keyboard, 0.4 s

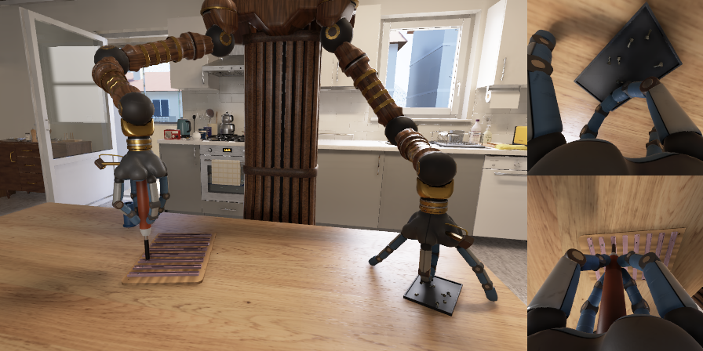R -313 270 760, 2 100 0, 73 -1 68, 22, tips 0 -25 177, 20 -1 178, 2 17 178, -20 3 177. L 417 402 678, 4 100 -4, -63 0 -78, 0, tips 0 7 162, 126 0 172, 0 -8 162, -138 1 164. Base. Camera 408, 0 20 98, 100 -1 0

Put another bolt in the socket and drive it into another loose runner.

R> a3 f1 s2 x15
